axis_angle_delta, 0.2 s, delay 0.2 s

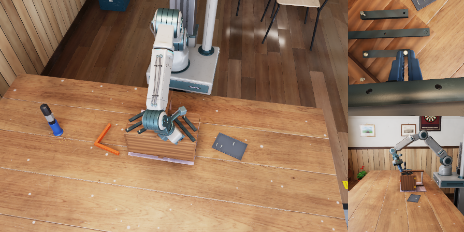R 555 128 969, -37 30 -88, 64 77 -1, 6. Base. Camera 1179 246 1937, -59 -13 -80, -22 98 0

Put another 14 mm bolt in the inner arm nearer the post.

position: 0.0 0.0 -0.7; rotation: 0.20 -0.98 0.04 0.1; gripper: 0.0
base: 0.0 0.0 0.0
